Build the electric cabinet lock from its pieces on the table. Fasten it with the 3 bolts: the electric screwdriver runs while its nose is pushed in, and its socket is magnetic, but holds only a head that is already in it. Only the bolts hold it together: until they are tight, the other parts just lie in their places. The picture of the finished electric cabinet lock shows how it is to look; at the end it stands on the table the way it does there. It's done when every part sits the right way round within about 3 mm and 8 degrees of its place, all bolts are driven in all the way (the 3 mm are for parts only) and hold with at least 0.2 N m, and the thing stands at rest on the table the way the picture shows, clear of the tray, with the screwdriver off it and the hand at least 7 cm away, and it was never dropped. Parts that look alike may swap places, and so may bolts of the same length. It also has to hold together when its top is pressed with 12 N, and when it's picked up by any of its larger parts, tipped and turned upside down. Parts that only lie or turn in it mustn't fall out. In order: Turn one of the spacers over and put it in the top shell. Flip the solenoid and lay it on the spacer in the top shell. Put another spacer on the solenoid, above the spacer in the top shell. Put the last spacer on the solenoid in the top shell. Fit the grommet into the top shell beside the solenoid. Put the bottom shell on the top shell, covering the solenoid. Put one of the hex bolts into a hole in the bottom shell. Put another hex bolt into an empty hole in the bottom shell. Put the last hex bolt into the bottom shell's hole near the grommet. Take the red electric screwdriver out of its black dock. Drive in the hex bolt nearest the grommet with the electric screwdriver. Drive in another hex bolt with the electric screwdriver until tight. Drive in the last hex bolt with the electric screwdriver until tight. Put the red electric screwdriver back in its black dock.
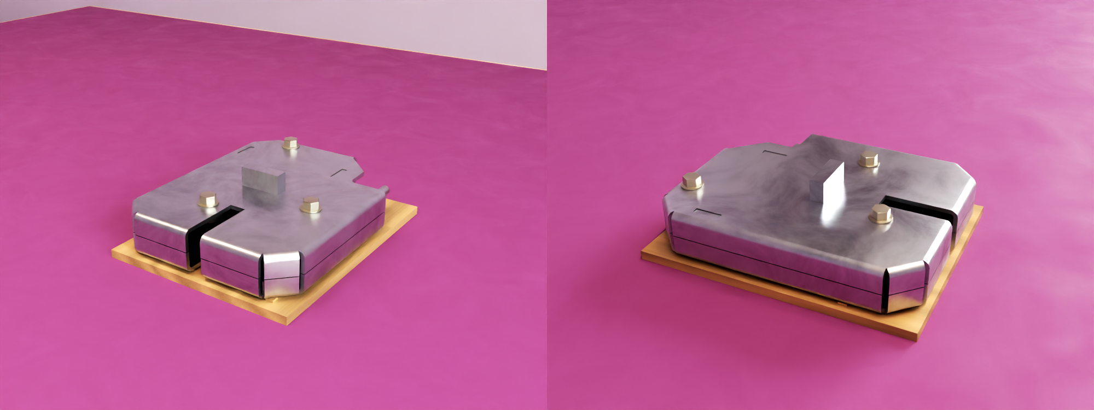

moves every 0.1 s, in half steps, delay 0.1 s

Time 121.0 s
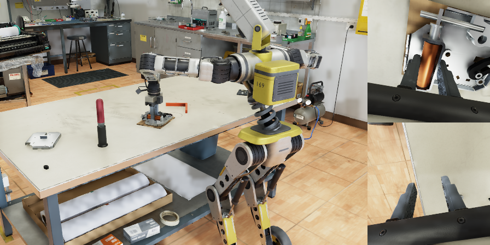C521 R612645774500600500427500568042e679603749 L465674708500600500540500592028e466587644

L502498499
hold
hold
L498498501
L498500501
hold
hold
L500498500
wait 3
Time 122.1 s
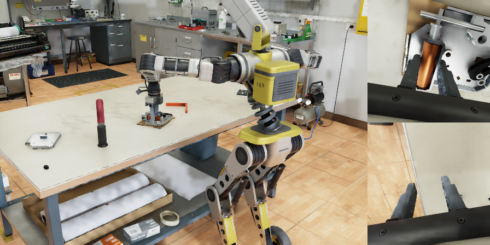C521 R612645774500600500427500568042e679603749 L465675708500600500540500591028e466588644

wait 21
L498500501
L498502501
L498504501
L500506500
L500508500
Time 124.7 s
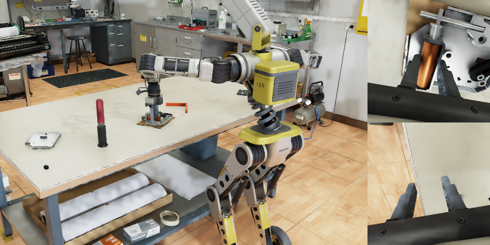C521 R612644774500600500427500568042e679603749 L465676708500600500541500591028e466588644

L500510500
L500506500
L500502500502500499500
hold
hold
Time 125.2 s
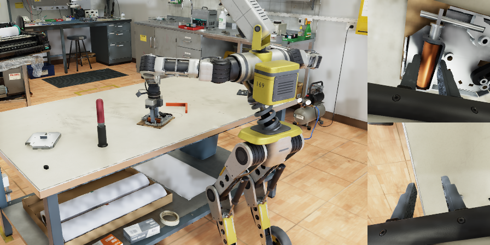C521 R612644774500600500427500568042e679603749 L465678708501600501540499591028e466589644

hold
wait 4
L498498501501500502514
L498498501501500502506
L500498500500500500500
L502484499
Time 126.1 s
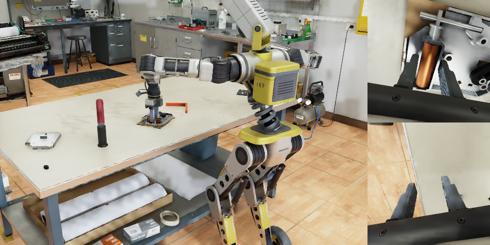C521 R612644774500600500427500568042e679603749 L465678708500600501540499591034e466589644

L500464500
L499444498e499472485
L500432496
L501438497
L500454500
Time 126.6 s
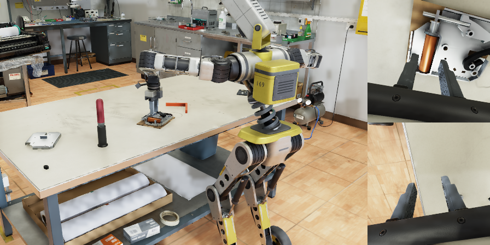C521 R612645774500600500427500568042e679602748 L465664708500600501540499592034e466583640

L499474503
hold
hold
hold
hold
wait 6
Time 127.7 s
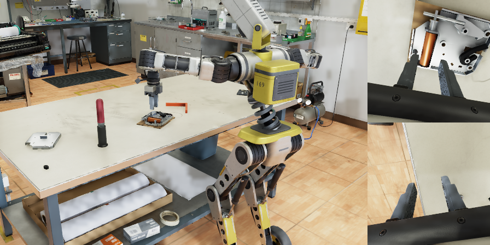C521 R612644774500600500427500568042e679602748 L464660708500600501540499591034e466582639

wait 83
E499500
E487500
E464500
E433500
E401500
E374500
E355500
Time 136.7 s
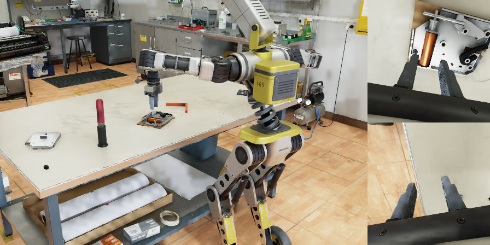C521 R612644774500600500427500568042e679602748 L464660708500600501540499591034e466582639

E346500
E347500
E357500
E376500
E404500
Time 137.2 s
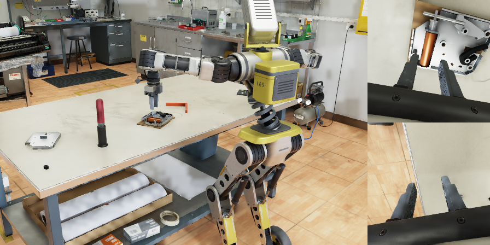C521 R612644774500600500427500568042e679602748 L464660708500600501540499591034e466582639

E438500
hold
hold
hold
hold
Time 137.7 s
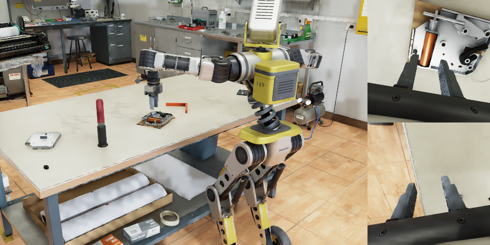C521 R612644774500600500427500568042e679602748 L464660708500600501540499591034e466582639

hold
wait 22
R501502504500500500494 L501498497
R507506521499504498500 L508486485
R513514540499506498500 L514474470
R518520562500510500500 L519462456
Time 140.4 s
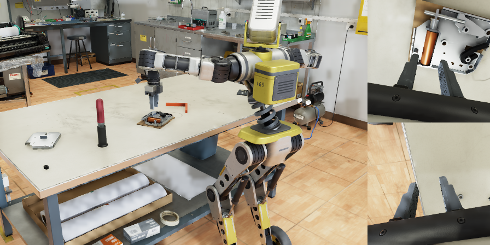C521 R613645776500600500428500569036e678603749 L465659707500600501540499591034e466582638

R520526575500512500500 L523456446
R521528579502514499500 L523454442e505490436
R522528581503514501500 L523458442
R522528581503514501500 L521464449
R520530582502514499500 L517474461
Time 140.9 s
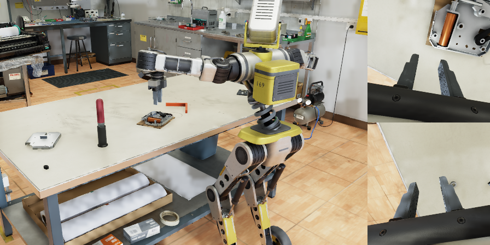C521 R619652795500600499436501577036e674605751 L471648693500600501540499591034e466580621

R519530580502514499500 L508486480498500501500
R520530575502514499500 L503496495
R516534556502510499500
R510538532502506499500
R505538515
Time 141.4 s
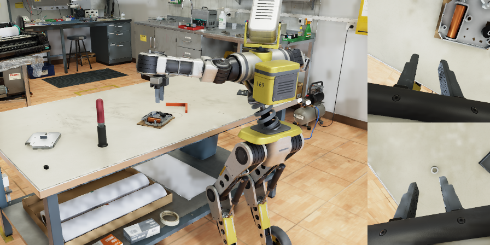C521 R624662815501600499446501584036e664609756 L473644688500600501540500592034e467580616

R500532506
R499518503
hold
R499500498
hold
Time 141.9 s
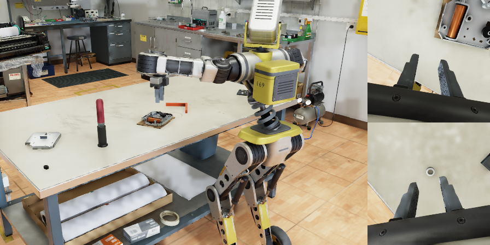C521 R625667817501600500447500585036e663611756 L473644688500600501540500592034e467580616

hold
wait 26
R500502500
R499512503
R497526503
R499542503
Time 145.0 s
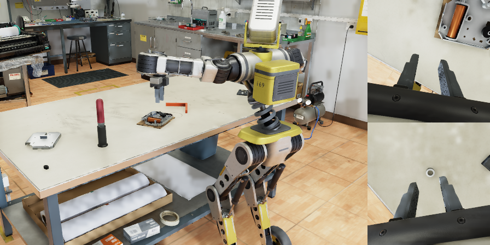C521 R624669817501600500447500585036e662611756 L473644688500600501540500592034e467580616

R499552504
R501550504
R501542502
R503528501
R503516501
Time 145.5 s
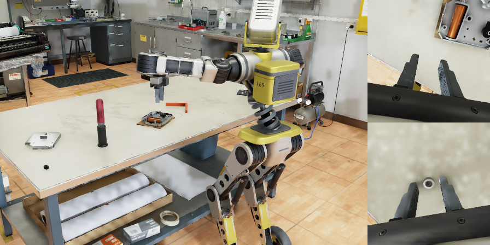C521 R624681818501600500447501585036e659615756 L473644688500600501540500592034e467580616

R501508502
R501504502
hold
hold
R500498500500500500464
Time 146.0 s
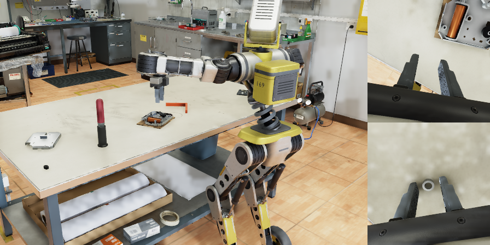C521 R625683818501600500447500585036e659616756 L473644688500600501540500592034e467580616

hold
hold
hold
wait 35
R500494500
R500478500
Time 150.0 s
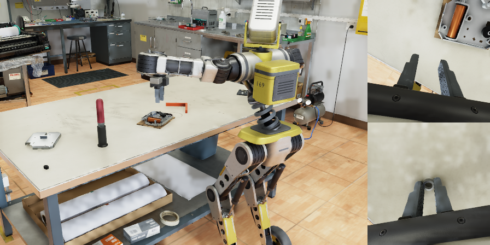C521 R625682818501600500447500585018e659616756 L473644688500600501540500592034e467580616

R500458500
R499440503
R498430501
R494430494
R487434485
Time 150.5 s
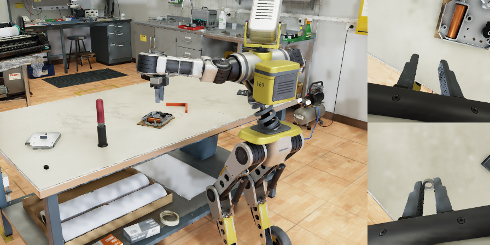C521 R624666818501600501447500585018e662610756 L473644688500600501540500592034e467580616

R476436472
R466438459
R459438450
R453440446
R453444444
